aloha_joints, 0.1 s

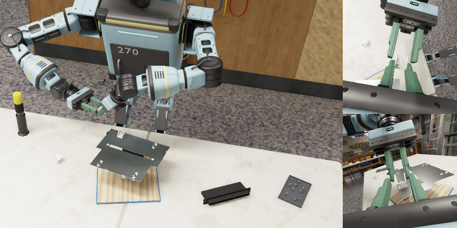R joints 84 63 -99 124 -113 -20 -7, 426 -94 217, 43 90 0, 90 -43 0, 38. L joints 114 18 -98 92 -62 57 -50, 439 -68 219, -25 -52 -81, -91 42 0, 22. Torso joints 445. Base. Camera 1799 350 1291, -79 -9 -60, -16 98 7
[1.993, 0.312, -1.715, 1.608, -1.073, 0.998, -0.881, 0.20, 1.474, 1.099, -1.732, 2.169, -1.968, -0.353, -0.131, 0.34, 0.445, 0.000, 0.000, 0.000]

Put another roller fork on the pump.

[1.993, 0.311, -1.715, 1.609, -1.073, 0.999, -0.881, 0.11, 1.478, 1.111, -1.742, 2.173, -1.984, -0.360, -0.118, 0.34, 0.445, 0.000, 0.000, 0.000]
